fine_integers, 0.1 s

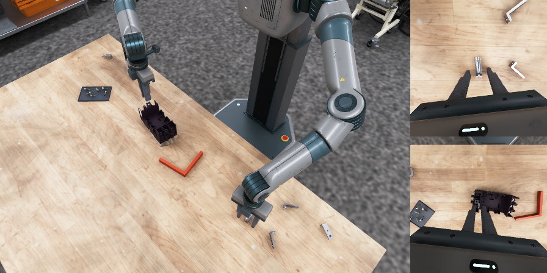R 638 -139 161, 0 -1 -100, 14 99 -1, 16. L 682 478 14, 0 0 -100, -16 99 0, 50. Base. Camera 1073 665 1083, -41 -42 -81, -72 69 0
63836,-13892,16082,-2216,-31304,129,1615,68186,47757,1403,-2584,31274,29,5012,0,0,0

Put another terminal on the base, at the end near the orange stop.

63841,-13831,16107,-2220,-31303,129,1615,68158,47838,1342,-2585,31276,28,1012,-8,18,5
